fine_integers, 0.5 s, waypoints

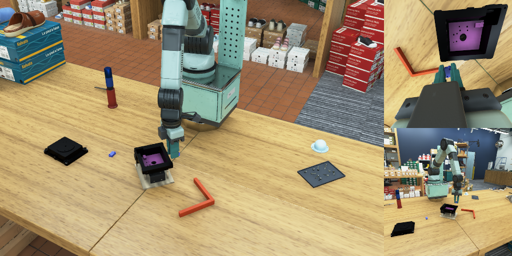R 404 89 124, 0 0 -100, -58 -81 0, 16. Camera 1320 670 973, -72 -40 -57, -48 88 0
40441,8942,12355,-29892,9592,42,1596

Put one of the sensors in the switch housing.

43890,2521,10877,-29324,11305,-3,18
